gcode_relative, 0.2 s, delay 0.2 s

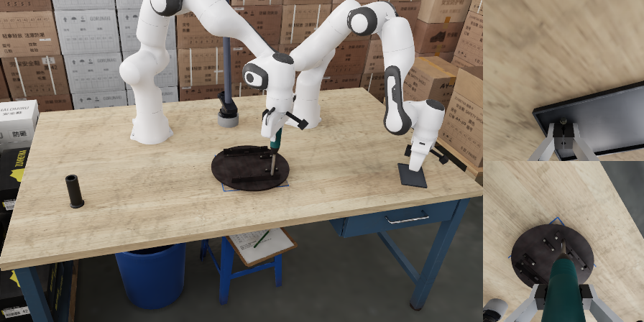R 502 52 216, 1 1 -100, 74 -67 0, 36. L 532 659 16, 0 0 -100, 73 -69 0, 2. Camera 1710 -426 961, -80 23 -56, 26 97 4

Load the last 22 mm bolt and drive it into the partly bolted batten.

T1 G91 G1 X0.2 Y-0.5 Z-0.3 A0.0 B0.0 C0.0 S26.6
T2 G91 G1 X0.0 Y0.0 Z0.0 A0.0 B0.0 C0.0 S0.0
